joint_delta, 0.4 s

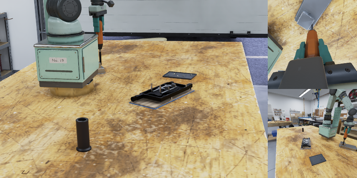R joints -47 26 42 128 -31 36 -52, 45 332 228, 0 0 -100, 26 97 0, 32. Camera 637 -1728 570, -19 94 -30, 98 19 -2

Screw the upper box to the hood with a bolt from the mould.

R501503499499500501499468
